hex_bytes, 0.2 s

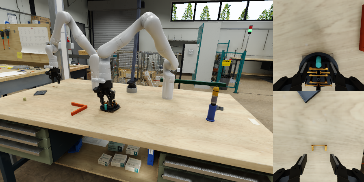R -782 356 1421, 0 100 0, -96 0 29, 60. L -185 347 892, 1 100 -1, -88 2 47, 55. Camera 410, 1 29 96, 100 -3 0

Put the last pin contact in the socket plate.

80781287A8008008004AA7F480578B8008008005C5
